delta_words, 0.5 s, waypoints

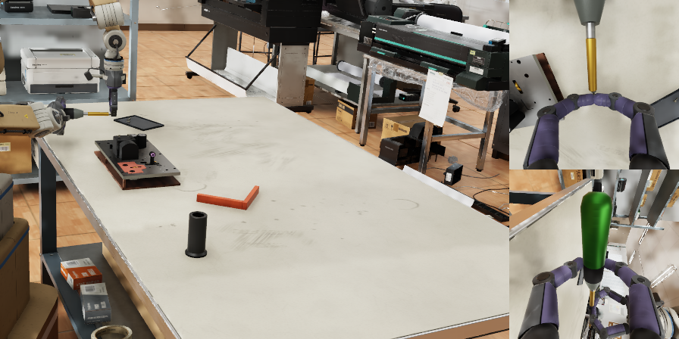R -529 605 2125, -4 16 99, -4 -99 16, 27, tips 0 -22 146, 0 21 146. L -387 613 2168, 0 100 0, -25 0 97, 0, tips 0 7 129, 0 -6 130. Base. Camera 1457, 3 33 94, 100 -8 0

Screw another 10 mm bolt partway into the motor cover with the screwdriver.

R up 1 close 15t500529486i500461479 L left 4 up 1 near 2t500498499i500505498
